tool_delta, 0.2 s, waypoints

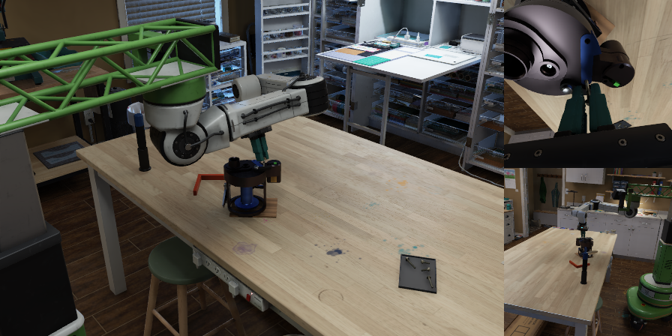R 17 704 1508, 22 94 -27, 76 1 65, 11. Base. Camera 896, -1 44 90, 100 2 0

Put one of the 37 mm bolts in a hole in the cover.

R504500501500489500489 B500500500
